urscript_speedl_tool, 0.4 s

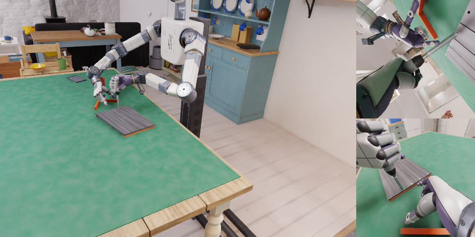R -396 686 1512, 70 71 -7, -17 7 -98, 72, tips 15 -12 123, 16 106 124, 7 43 74, -10 40 66, -22 39 59. L -360 569 1408, -48 13 -87, 87 -10 -49, 0, tips 35 -64 103, 20 -38 67, 5 -37 67, -9 -34 62, -22 -33 58. Base. Camera 733, 3 46 89, 100 -6 0

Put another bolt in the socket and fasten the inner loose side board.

speedl(in_tool([0.000, 0.000, 0.000, 0.00, 0.00, 0.00]), a=5) # right
rq_move(65) # right
set_thumb([0.000, 0.000, 0.000]) # right
set_index([0.000, 0.000, 0.000]) # right
set_middle([0.000, 0.000, 0.000]) # right
set_ring([0.000, 0.000, 0.000]) # right
set_little([0.000, 0.000, 0.000]) # right
speedl(in_tool([0.009, -0.001, 0.001, 0.00, 0.00, 0.00]), a=5) # left
rq_move(255) # left
set_thumb([0.000, 0.000, 0.000]) # left
set_index([0.000, 0.000, 0.000]) # left
set_middle([0.000, 0.000, 0.000]) # left
set_ring([0.000, 0.000, 0.000]) # left
set_little([0.000, 0.000, 0.000]) # left
set_base([0.000, 0.000, 0.000])
